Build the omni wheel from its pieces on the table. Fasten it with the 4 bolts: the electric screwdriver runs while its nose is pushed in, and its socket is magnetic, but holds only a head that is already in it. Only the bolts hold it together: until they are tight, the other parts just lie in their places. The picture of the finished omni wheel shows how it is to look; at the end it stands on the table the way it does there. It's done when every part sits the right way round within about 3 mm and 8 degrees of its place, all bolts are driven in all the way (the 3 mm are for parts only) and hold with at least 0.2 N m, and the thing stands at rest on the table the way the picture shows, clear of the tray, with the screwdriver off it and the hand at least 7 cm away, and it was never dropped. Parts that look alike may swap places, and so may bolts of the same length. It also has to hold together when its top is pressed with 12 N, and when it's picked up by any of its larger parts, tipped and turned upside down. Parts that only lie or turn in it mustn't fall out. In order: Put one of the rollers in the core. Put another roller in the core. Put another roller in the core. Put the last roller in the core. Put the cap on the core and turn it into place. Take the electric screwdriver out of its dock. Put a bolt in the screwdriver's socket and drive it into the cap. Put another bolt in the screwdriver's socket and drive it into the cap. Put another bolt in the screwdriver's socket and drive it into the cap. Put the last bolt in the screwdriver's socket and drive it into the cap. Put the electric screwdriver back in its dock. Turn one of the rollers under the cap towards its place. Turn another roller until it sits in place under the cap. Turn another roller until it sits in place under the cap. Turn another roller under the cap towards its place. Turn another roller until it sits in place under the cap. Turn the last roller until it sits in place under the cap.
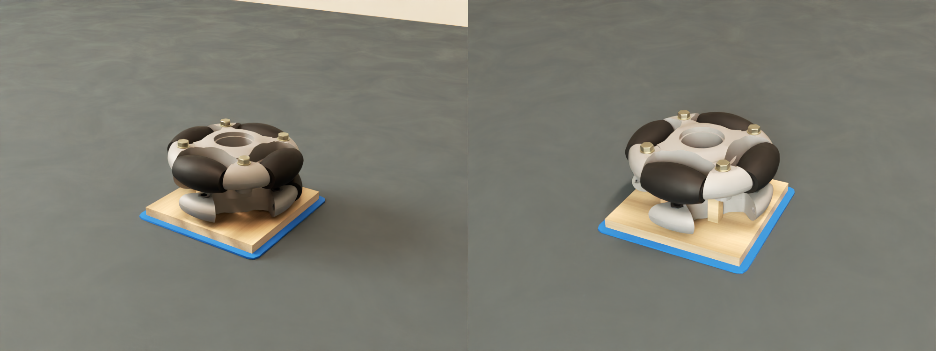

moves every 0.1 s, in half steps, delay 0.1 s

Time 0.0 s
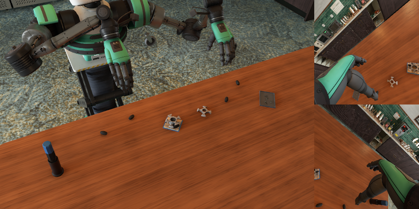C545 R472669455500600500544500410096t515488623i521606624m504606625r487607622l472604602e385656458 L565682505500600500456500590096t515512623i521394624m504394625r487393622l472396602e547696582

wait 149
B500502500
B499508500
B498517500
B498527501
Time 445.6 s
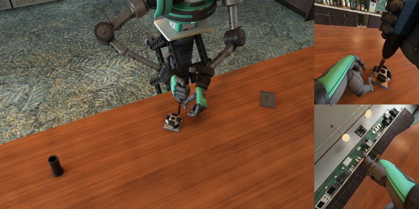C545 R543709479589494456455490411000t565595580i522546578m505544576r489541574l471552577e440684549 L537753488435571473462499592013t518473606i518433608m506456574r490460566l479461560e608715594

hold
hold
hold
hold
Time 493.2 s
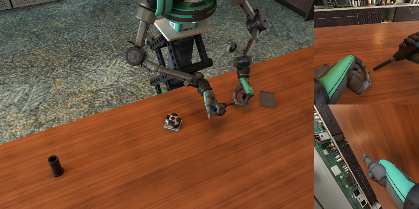C545 R578730474564459435491580441000t565595580i522545577m505543576r488540573l471552577e476716550 L603758508456584467439499579000t518460606i519449608m506455563r490457556l478459551e643710622

Lt500498499m500501504r500501504l501501503
Lm500501504l500501503
Lr500501502
hold
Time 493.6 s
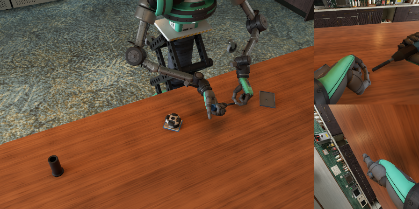C545 R578730474564459435491580441000t565595580i522545577m505543576r488540573l471552577e476716550 L602758508456584467439500579000t518460606i520448607m506456567r490458560l479460554e643710622

Lm500500501
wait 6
L500500500
hold
hold
hold
hold
R502500502
R505504507
R508506511
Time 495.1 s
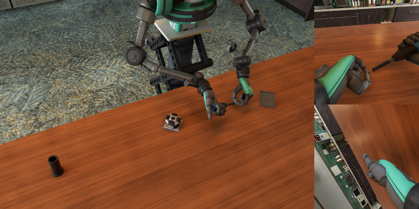C545 R578730474564459435491580441000t565595580i522545577m505543576r488540573l471552577e477716551 L602758508457584467439500579000t518460606i520448607m506457568r490459561l478460555e643710622

R507504509 L500498502
R507500505
R506498503 L500498500
R506498503
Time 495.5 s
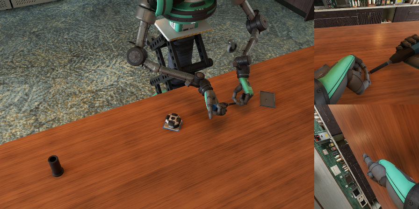C545 R580731476564459435491580441000t565595580i522545577m505543576r488540573l471552577e478717551 L603758509457584467439500579000t518460606i520448607m506457568r490459561l478460555e643710622

R506500503
R506500503
R506500503
R505500505 L498498500500500500500
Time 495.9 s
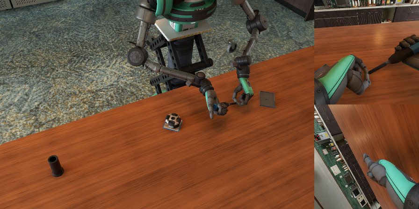C545 R581731476564459435491580440000t565595580i522545577m505543576r488540573l471552577e479717551 L603758509457584467439499579000t517460606i520448607m506457568r490459561l478460555e644709622

hold
R503500504
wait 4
R504502503
R507502505
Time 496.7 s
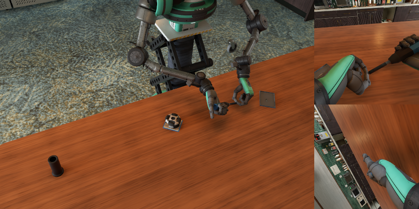C545 R581731476564459435491580440000t565595580i522545577m505543576r488540573l471552577e479717551 L603758509457584467439499579000t517460606i520448607m506457568r490459561l478460555e644709623

hold
R505500505
hold
R505502505
Lt501498500
hold
R505502505
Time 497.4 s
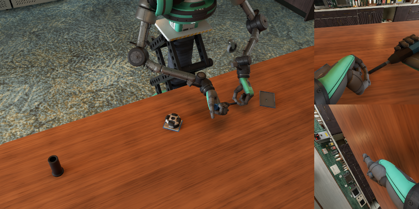C545 R582732477565459436491580440000t565595580i522545577m505543576r488540573l471552577e479718552 L603758509457584468439499579000t517460606i520448607m506457568r490459561l478460555e644709623

Li501504497
hold
R505500505
Li500505497
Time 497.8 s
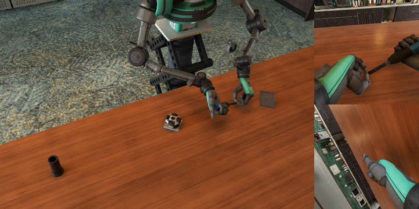C545 R582732477565459436491580440000t565595580i522545577m505543576r488540573l471552577e479718552 L603758509457584468439499579000t516459606i520448608m506457568r490459561l478460555e644709623

hold
R504500503 Lt503498499
R502500502 Lt503498500
R496498501
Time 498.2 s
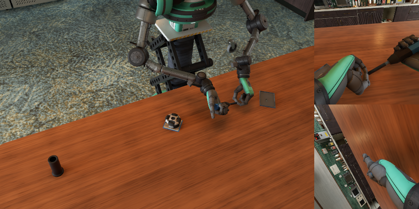C545 R582732477565459436491580440000t565595580i522545577m505543576r488540573l471552577e479718552 L603758509457584468439499579000t515460606i519448608m507457568r490459561l478460555e644709623

R492496497
R489496495
R489496495
hold
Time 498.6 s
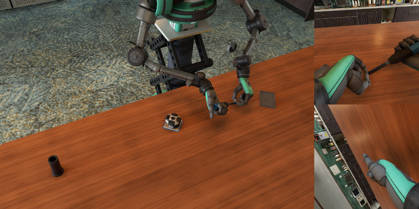C545 R580731476564459435491580441000t565595580i522545577m505543576r488540573l471552577e478717552 L602758508457584467439499579000t517460606i519448608m507457568r490459561l478460555e643710622

Lt502498499
hold
hold
hold
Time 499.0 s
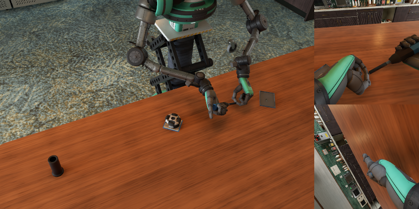C545 R580731476564459435491580441000t565595580i522545577m505543576r488540573l471552577e478717552 L603758508457584467439499579000t517460606i519449608m507457568r490459561l478460555e643710622

R498498500
R496496499 Li501504497
R493494495
R491492495
R491492493
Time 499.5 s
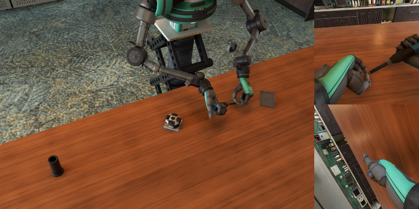C545 R579731475564459435491580441000t565595580i522545577m505543576r488540573l471552577e477717551 L603758509457584467439499579000t517460606i519449608m507457568r490459561l478460555e643710622

R489492491
R491494491 L500500500
hold
hold
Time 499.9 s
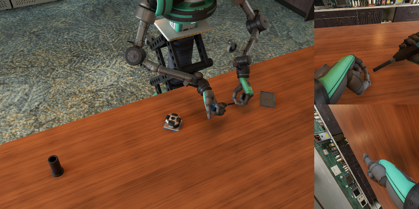C545 R577730474564459435491580441000t565595580i522545577m505543576r488540573l471552577e475716551 L603758508457584467439499579000t517460606i519449608m507457568r490459561l478460555e643710622

hold
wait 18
R505502505
R509504509
R511506511
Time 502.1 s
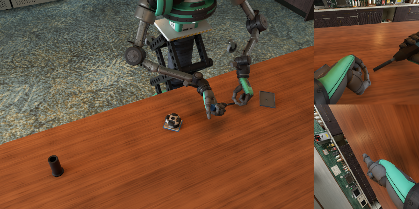C545 R578730474564459435491580441000t565595580i522545577m505543576r488540573l471552577e476717551 L603758508457584467439499579000t517460606i519449608m507457568r490459561l478460555e643710622

R509504509
R507504507
R505502505
R504500503
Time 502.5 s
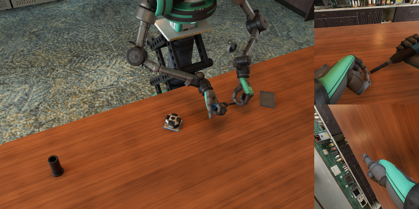C545 R580731476564459435491580440000t565595580i522545577m505543576r488540573l471552577e478718552 L603758508457584467439499579000t517460606i519449608m507457568r490459561l478460555e643710622

R502500502
R504500501
R504500501
R506500503
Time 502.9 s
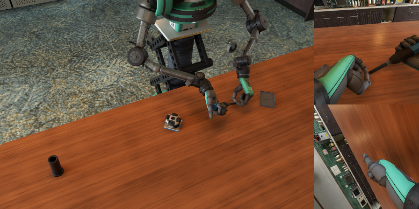C545 R580732476564459435491580440000t565595580i522545577m505543576r488540573l471552577e478718552 L603758508457584467439499579000t517460606i519449608m507457568r490459561l478460555e643710622

R506500503 L498498500
R504500503
hold
hold
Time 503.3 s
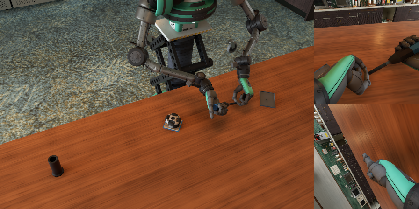C545 R581732476564459435491580440000t565595580i522545577m505543576r488540573l471552577e479718552 L603758509457584467439499579000t517460606i519448608m507457568r490459561l478460555e644710622

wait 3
R504500503
R507502505
hold
R505502505
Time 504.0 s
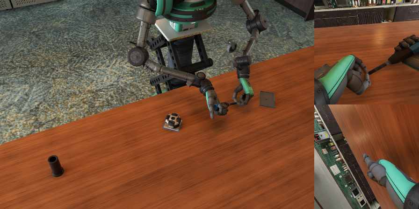C545 R581732477564459435491580440000t565595580i522545577m505543576r488540573l471552577e479718552 L603758509457584468439499579000t517460606i519448608m507457568r490459561l478460555e644710623

hold
R505500505
R505500505e506500497
hold
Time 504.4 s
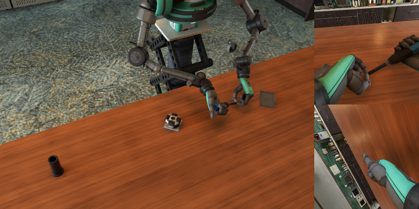C545 R582732477565459435491580440000t565595580i522545577m505543576r488540573l471552577e479718552 L603758509457584468439499579000t517460606i519448608m507457568r490459561l478460555e644709623

R504500503
R505502505
R507502505
hold
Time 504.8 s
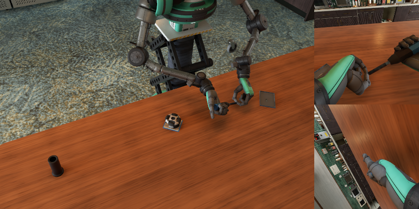C545 R582732477565459436491580440000t565595580i522545577m505543576r488540573l471552577e479718552 L603758509457584468439499579000t516460606i519448608m507457568r490459561l478460555e644709623

hold
R505500505
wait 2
R498500502 Lt504497499
R494496499
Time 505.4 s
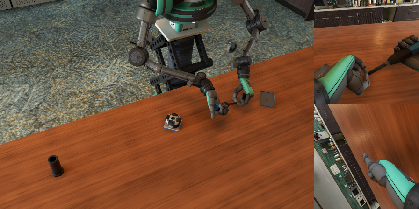C545 R582732477565459436491580440000t565595580i522545577m505543576r488540573l471552577e479718552 L603758509457584468439499579000t516460606i519448608m507457568r490459561l478460555e644709623

R489496495
R489496495
R492496497
Lt502497499
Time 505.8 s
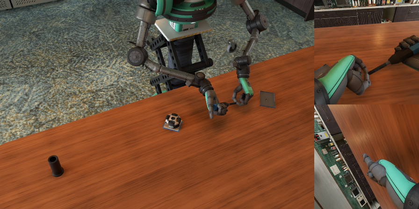C545 R580732476564459435491580441000t565595580i522545577m505543576r488540573l471552577e478717552 L602758508457584467439499579000t517461606i519448608m507457568r490459561l478460555e643710622

hold
hold
Lt501496499
Lt501495498i501505496m500500499r500500499l501500499
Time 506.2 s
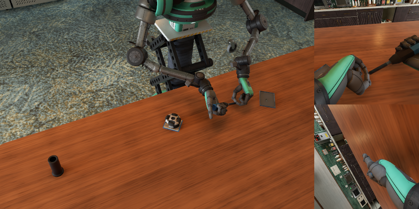C545 R580731476564459435491580441000t565595580i522545577m505543576r488540573l471552577e478717552 L602758508457584467439499579000t518461606i519448608m507457568r490459561l478460555e643710622

R498496500 Li501506496r500499499
R496494499 Lt501494497m500499498r500499498
R493494495 Li502507495m500499498l500499499
R491494491 Lt501493497i502508495m500499498r500499498l500499499
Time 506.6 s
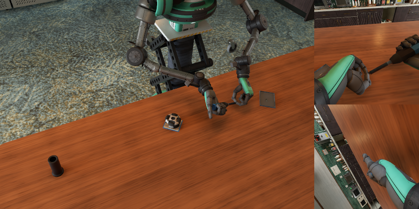C545 R579731476564459435491580441000t565595580i522545577m505543576r488540573l471552577e477717552 L602758508457584467439499579000t519460606i520448608m507456566r490458559l479460554e643710622

R489492489 Lt501492496i501508494m500500498l500499498
R489492489 Li500509494m500500498r500499498
R493494495 Li502508494m500500498
Ll500500499
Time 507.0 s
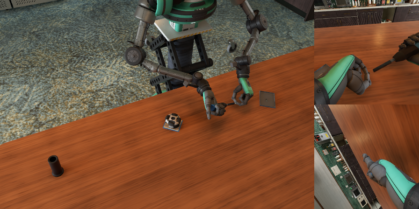C545 R577730474564459435491580441000t565595580i522545577m505543576r488540573l471552577e475716551 L602758508457584467439499579000t519460607i519449608m507455564r490457557l479459552e643710622

hold
Lr499500499
hold
hold
Lt500492495
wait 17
R503500504
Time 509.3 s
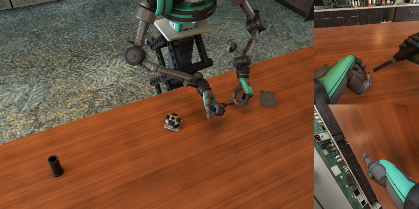C545 R577730474564459435491580441000t565595580i522545577m505543576r488540573l471552577e475716551 L602758508457584467439499579000t519460607i519449607m507455563r489457556l478459551e643710622

R511504511
R514506512
R511504509
R507502505
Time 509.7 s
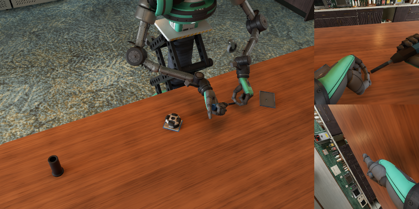C545 R579731475564459435491580440000t565595580i522545577m505543576r488540573l471552577e477717552 L603758508457584467439499579000t519460607i519449607m507455563r489457556l478459551e643710622

R504500503 Lt499492495
R504500503
R504500503
R506500503
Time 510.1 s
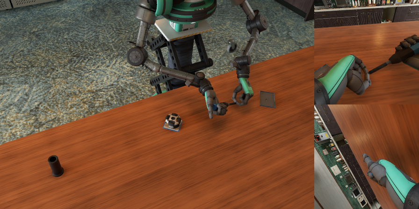C545 R580731476564459435491580440000t565595580i522545577m505543576r488540573l471552577e478718552 L603758508457584467439499579000t518460606i519449607m507455563r489457556l478459551e643710622

R506500503
R506500503
hold
hold
hold
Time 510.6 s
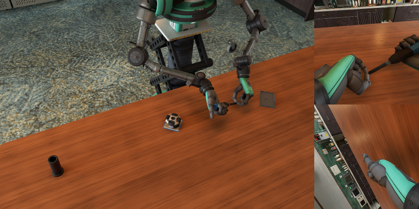C545 R581732476564459435491580440000t565595580i522545577m505543576r488540573l471552577e479718552 L603758509457584467439499579000t517461606i519449607m507455563r489457556l478459551e644710622

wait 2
R504500503
R507500505
R507500505
R507500505
hold
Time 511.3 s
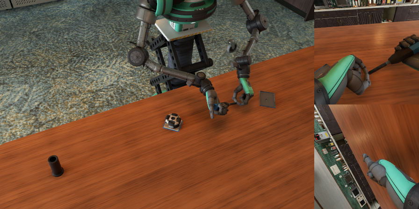C545 R581732476565459435491580440000t565595580i522545577m505543576r488540573l471552577e479718552 L603758509457584467439499579000t517461606i519448607m507455563r489457556l478459551e644709623

R505500505
hold
R505502505
hold
R507502505 Lt501491495
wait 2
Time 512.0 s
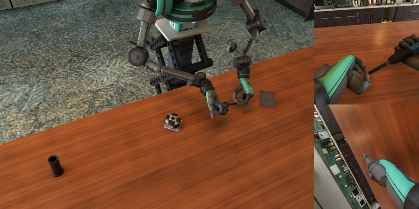C545 R582732477565459436491580440000t565595580i522545577m505543576r488540573l471552577e479718552 L603758509457584468439499579000t517460606i519448607m507455563r489457556l478459551e644709623

R505500505 Li502509494
hold
Lm500499499
R505500505
R502498502
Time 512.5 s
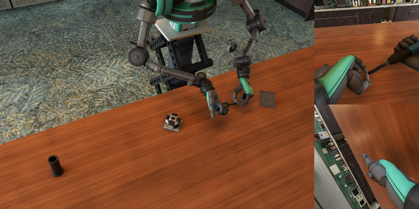C545 R582732477565459436490579440000t565595580i522545577m505543576r488540573l471552577e480718552 L603758509457584468439499579000t517460606i519448608m507455563r489457556l478459551e644709623

R496496499
R492494497e493496495
R489494495
R491494495
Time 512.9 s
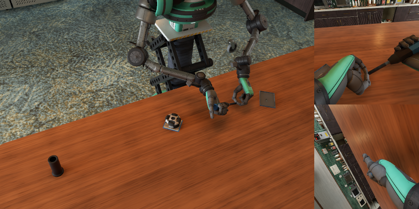C545 R581731476564459435491580440000t565595580i522545577m505543576r488540573l471552577e478717551 L602758508456584467439499579000t517460606i519448608m507454563r489457556l478459551e643710622

hold
L502500502
R498498500
hold
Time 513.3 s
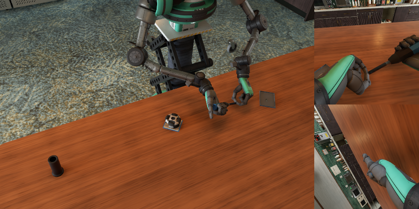C545 R580731476564459435491580440000t565595580i522545577m505543576r488540573l471552577e478717551 L602758508457584467439499579000t518460606i519448608m507454563r489457556l478459551e643710622

Lt501492496i502508495
R502498500 Lt500497498i501504498
R504500501 L498500500t500501500i500499500
R504500503
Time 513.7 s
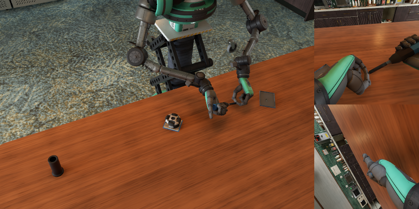C545 R580731476564459435491580440000t565595580i522545577m505543576r488540573l471552577e478717551 L603758508457584467439499579000t518461606i519448608m507454563r489457556l478459551e643710622

Lt500502500i500498500
Lt500503500i500497500
Lt500505500i499496500
Li499494500m500501505r500501502l500501502
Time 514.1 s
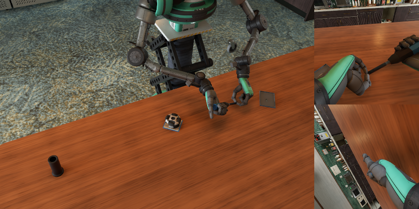C545 R581731476564459435491580440000t565595580i522545577m505543576r488540573l471552577e478717552 L602758508457584467439499579000t518463606i519445608m507454563r489457556l478459551e643710622

Lt500502500m500502507r500502506l501502505
R498498498 Lm500501508r500501504l500501504
R496498499 Lm500502505
R494498499 Lm500501504r500500502l500500502
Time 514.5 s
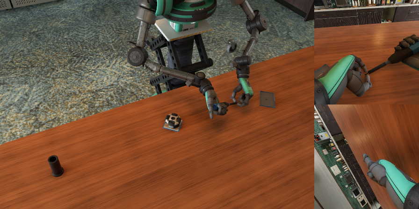C545 R580731476564459435491580441000t565595580i522545577m505543576r488540573l471552577e478717552 L602758508457584467439499579002t518465606i518440608m507457571r489459561l478460555e643710622

R496496497 Lm500500502
R493494495 Lm500500502
R493494495 Lm499499502r500500502l501500502
R489494493
